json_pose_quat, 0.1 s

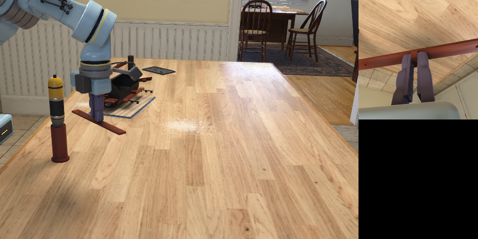R 620 -319 184, 1 0 -100, 72 -70 1, 7. Base. Camera 823 -1168 488, -3 94 -34, 100 4 3
{"arm": {"position": [0.620, -0.319, 0.184], "rotation": [0.002, 0.921, 0.388, 0.002], "gripper": 0.007}, "base": [0.000, 0.000, 0.000]}

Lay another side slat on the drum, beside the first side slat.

{"arm": {"position": [0.621, -0.319, 0.184], "rotation": [0.003, 0.922, 0.388, 0.002], "gripper": 0.005}, "base": [0.000, 0.027, 0.000]}
